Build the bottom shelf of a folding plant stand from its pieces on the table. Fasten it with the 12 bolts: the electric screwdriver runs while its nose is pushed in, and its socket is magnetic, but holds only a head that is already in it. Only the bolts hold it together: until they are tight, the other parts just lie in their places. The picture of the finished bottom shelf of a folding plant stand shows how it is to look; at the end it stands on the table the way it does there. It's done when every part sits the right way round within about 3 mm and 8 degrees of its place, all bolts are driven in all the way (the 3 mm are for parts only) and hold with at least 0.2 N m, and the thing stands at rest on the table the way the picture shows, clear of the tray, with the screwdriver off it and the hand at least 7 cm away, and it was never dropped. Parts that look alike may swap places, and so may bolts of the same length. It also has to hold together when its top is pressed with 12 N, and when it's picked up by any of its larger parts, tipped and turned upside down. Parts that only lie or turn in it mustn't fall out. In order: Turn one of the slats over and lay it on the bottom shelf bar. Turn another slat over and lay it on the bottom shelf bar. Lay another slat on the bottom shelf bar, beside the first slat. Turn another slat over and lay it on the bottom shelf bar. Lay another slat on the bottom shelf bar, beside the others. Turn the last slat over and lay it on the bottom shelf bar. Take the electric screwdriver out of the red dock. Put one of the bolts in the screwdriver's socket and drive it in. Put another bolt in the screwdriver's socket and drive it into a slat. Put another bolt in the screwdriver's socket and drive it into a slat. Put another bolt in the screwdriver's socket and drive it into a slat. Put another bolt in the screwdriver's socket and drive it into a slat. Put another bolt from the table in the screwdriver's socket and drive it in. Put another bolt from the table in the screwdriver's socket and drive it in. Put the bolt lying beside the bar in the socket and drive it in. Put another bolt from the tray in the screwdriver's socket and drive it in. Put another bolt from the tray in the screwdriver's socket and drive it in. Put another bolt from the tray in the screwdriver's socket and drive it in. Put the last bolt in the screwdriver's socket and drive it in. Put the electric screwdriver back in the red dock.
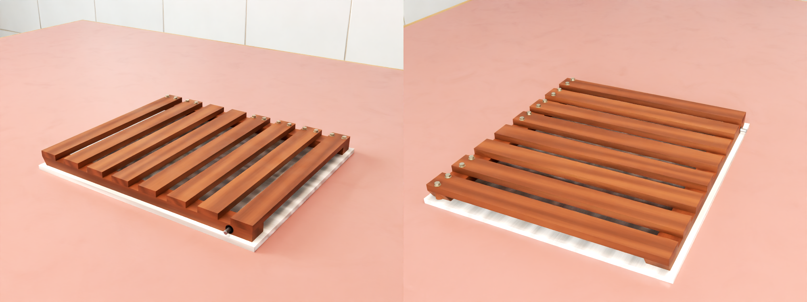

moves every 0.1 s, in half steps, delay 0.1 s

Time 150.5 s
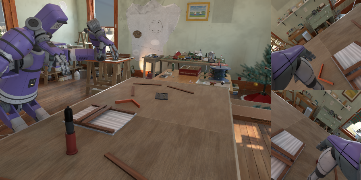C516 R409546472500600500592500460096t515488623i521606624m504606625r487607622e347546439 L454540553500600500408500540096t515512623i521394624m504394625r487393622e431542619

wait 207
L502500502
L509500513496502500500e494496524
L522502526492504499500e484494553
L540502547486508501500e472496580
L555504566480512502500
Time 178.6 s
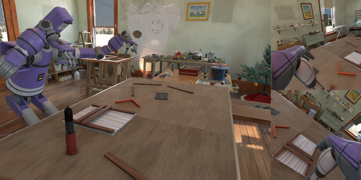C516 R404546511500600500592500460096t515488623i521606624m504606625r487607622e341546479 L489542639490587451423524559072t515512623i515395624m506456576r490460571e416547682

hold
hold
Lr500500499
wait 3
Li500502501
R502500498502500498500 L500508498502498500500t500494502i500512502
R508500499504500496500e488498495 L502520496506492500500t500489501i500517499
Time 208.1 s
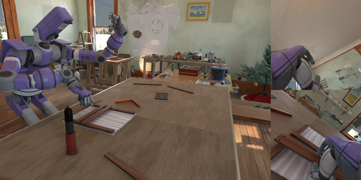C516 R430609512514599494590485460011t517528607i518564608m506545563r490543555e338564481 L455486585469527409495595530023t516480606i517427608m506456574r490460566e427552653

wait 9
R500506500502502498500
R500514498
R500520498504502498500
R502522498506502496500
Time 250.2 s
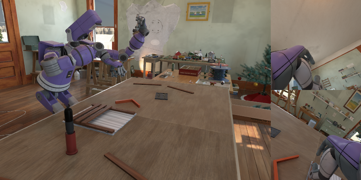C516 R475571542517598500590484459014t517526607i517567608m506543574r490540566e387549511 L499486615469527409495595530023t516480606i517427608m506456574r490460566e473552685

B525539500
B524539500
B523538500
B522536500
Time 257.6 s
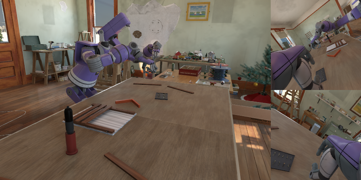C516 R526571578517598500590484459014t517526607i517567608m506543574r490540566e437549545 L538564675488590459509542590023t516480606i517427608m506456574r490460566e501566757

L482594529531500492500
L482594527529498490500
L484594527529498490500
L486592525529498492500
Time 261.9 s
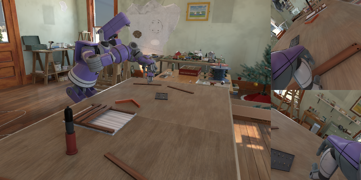C516 R526571578517598500590484459014t517526607i517567608m506543574r490540566e437548545 L532618689500600500509500600023t516480606i517427608m506456574r490460566e488566767

L500516500
L500512502
hold
hold
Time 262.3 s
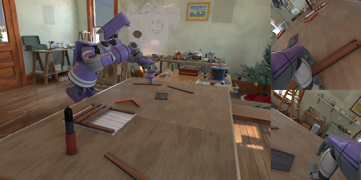C516 R526571578517598500590484459014t517526607i517567608m506543574r490540566e437548545 L532622689500600500509500600023t516480606i517427608m506456574r490460566e488568767

Lt500497500i500503500
Lt500495500i500505500
L500502500t501495500
Li501505500
Li501505500
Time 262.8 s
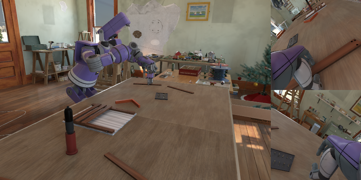C516 R526571578517598500590484459014t517526607i517567608m506543574r490540566e437548545 L532622689500600500509500600018t517476606i517430608m506456574r490460566e488568767

Lt500499500
Lt500498500i500505500
Lt500497500i500505500
Lt500498500i500499500
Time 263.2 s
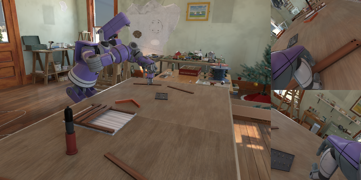C516 R526571578517598500590484459014t517526607i517567608m506543574r490540566e437548545 L532622689500600500509500600013t517474606i518435607m506456574r490460566e488568767

Lt500499499i500501499
Lt500497498i501503498m500500497r500499498
Lt500495498i501506498r500500497
Lm500500497
Lt500495499i501507498m500500497r500500497
Lm500500497r500500497
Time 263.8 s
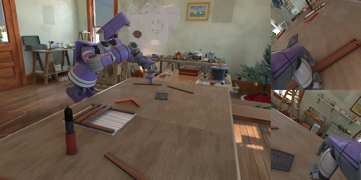C516 R526571578517598500590484459014t517526607i517567608m506543574r490540566e437548545 L532622689500600500509500600011t517472606i518435607m506456571r490460563e488568767

Lm500500497
Lm500500497r500499497
Lm500500497
Lm500500497r500499497
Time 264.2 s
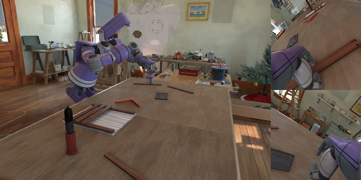C516 R526571578517598500590484459014t517526607i517567608m506543574r490540566e437548545 L532622689500600500509500600011t517472606i518436608m506456568r490460560e488568767

Lm500500497
R500500500502500500500t499495500i499505500 L500496500r500499498
R502498502506500498500t499494500i499506500 L500482500m500499498
R502496504514500497500 L500460498r500499499
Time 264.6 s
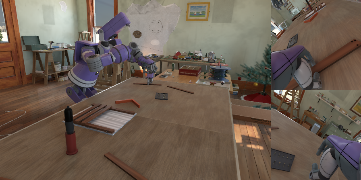C516 R526571578517598501590484459017t517524607i517570608m506543574r490540566e437549545 L531621689500600500509500600011t517472607i518436608m506456564r490458557e488568767

R502496506522498498500 L500432498m500499499r500499499
R501494508528496496500 L500410494500498502500
R503492508533498494500 L501400486497494508500
R505492508533498494500 L504408476493488513500
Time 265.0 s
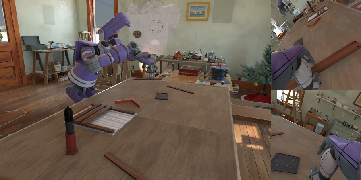C516 R527570580519597515590488458022t516521607i516573608m506543574r490540566e434550544 L532608689500600500508500600011t517472607i518436608m506455563r490457556e489563768

R507492511533498494500 L507432464489480517500t501495497
R507494511533498494500 L507450456488474521500
R505496510530498496500 L506466454488472523500
R503496508530498496500 L506472452486472523500t500495498
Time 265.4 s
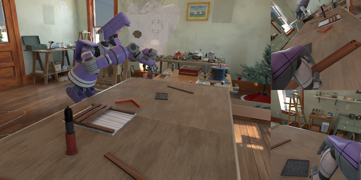C516 R528568583523589540591496458022t516521607i516573608m506543574r490540566e431552544 L532591680486599491491508599011t518472606i518436608m506455563r490457555e494564764

R503496510533496494500 L508474452486472523500
R503496510533496494500 L510474453486472523500
R505496510533498494500 L508476454486472523500
R505496510533498494500 L503476456486474521500e511506487
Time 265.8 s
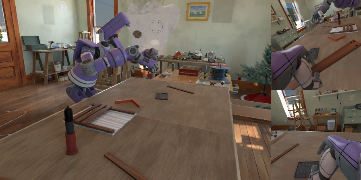C516 R529566586524576561592503460022t516521607i516573608m506543574r490540566e428556543 L533585669473593477469514594011t518472607i518436608m506455563r490457555e498568759

R505496510532498496500 L504474454486474521500
R503498512530498496500 L506472452486472521500
R505496512531498494500 L506474452488472523500
R505496512533498494500 L504474454488472523500
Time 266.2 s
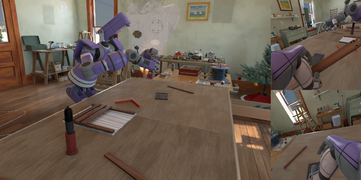C516 R530565590525559577592509463022t516521607i516573608m506543574r490540566e427560544 L534579659464585462448516584011t518472607i518436608m506455563r490457555e500570755

R507498513533496494500 L504472454486472523500
R507500513532496496500 L504474454486472521500
R507498513532498496500 L502474454486472521500
R505498514531498494500 L502474454486472523500t499495497
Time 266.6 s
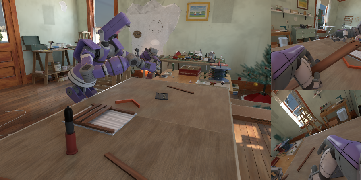C516 R532564592525540588593514467022t516521607i516573608m506543574r490540566e426565545 L535574649460576449432513572011t518472607i518436608m506455563r490457555e503572751

R505498514533498494500 L504474452486472523500
R505498514532498496500 L506476452486472521500
R505498516532498496500 L504474452486472523500
R505496516533498494500 L502474452488472523500t500495498
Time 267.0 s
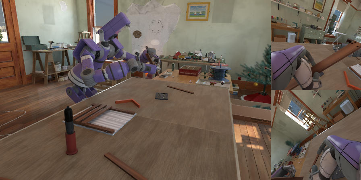C516 R533562596524515596594519473022t516521607i516573608m506543574r490540566e426572548 L536567637461562431415506553011t517471606i518435608m506455563r490457555e506574745

R505498514531498494500 L502474452488472523500
R505500514533498494500 L504472452486472523500
R507498515533498494500e506536523 L504474452486472521500
R507498517532498496500 L502474450486472521500
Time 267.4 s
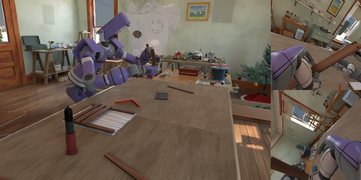C516 R534561600523491597596520479022t516521607i516573608m506543574r490540566e427580552 L536561626467548419406494535011t517472607i518435608m506455563r490457555e509577737

R507498515530498496500 L502474450488472523500
R505498514528498496500 L501476456488474521500
R505498510522498496500 L501482466491480515500
R504498506514498497500 L500490480493486512500
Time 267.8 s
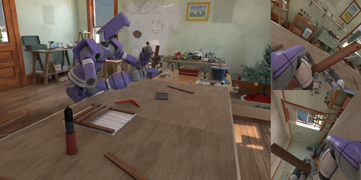C516 R535559602521470593597522485022t516521607i516573608m506543574r490540566e429588558 L537555616477536410403482518011t517472607i518435608m506455563r490457555e512580724

L501496492
L500498498
hold
hold
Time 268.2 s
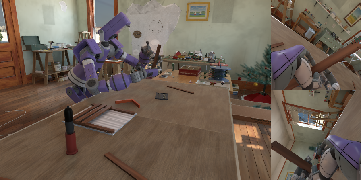C516 R535559603520466592597521487022t516521607i516573608m506543574r490540566e430591561 L537554614479534408403478514011t517472607i518435608m506455563r490457555e513581720

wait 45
R501494508
R503486518504502500500
R508474529506502498500
R511470535506502498500
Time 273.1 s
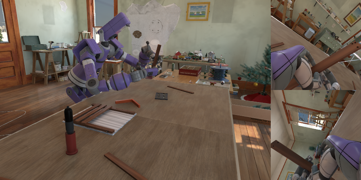C516 R536557605520465591597522487022t516521607i516573608m506543574r490540566e430591560 L537554614479534408403478514011t517472607i518435608m506455563r490457555e513581720

R510474531504502498500
R506478527504500498500
R504486522
R504488520
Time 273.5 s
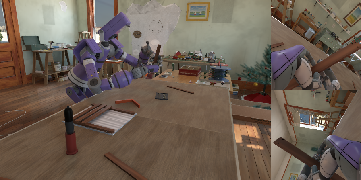C516 R538552611521461590597521487023t516521607i516573608m506543574r490540566e433590561 L537554614479534408403478514011t517472607i518435608m506455563r490457555e513581720

R505492518
R505494518
R503496512
hold
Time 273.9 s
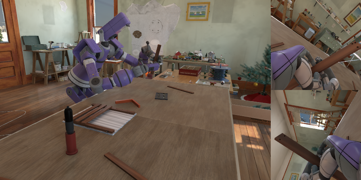C516 R539550616520461590597521487023t516521607i516573608m506543574r490540566e436588561 L537554614479534408403478514011t517472607i518435608m506455563r490457555e513581720

hold
Rt500502500i500498500
Rt501505500i501495500
hold
Ri501495500
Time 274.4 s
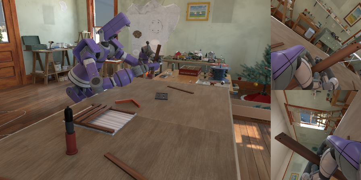C516 R539549616520461590597521487018t517523607i517570608m506543574r490540566e436588561 L537554614479534408403478514011t517472607i518435608m506455563r490457555e513581720

Rt500502500i500495500
Ri500495500
Rt500502500i500495500
Rt500503500i500499500
